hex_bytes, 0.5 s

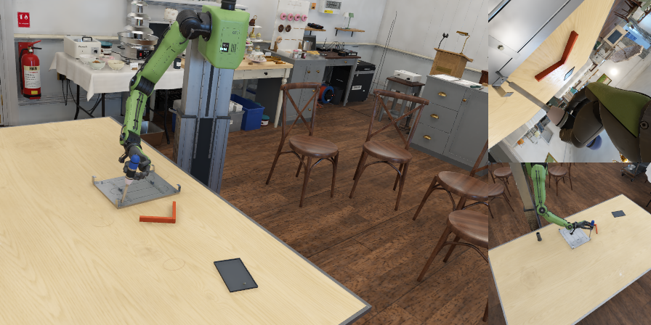R -311 743 1451, -21 -1 -98, 95 25 -20, 26, tips 17 28 124, 24 69 125, 6 69 124, -10 43 56. Base. Camera 1657, 6 40 91, 99 -15 0

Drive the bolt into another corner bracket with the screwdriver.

84F809838833849844E0D7F17FF801800800800800800800800800800800800800
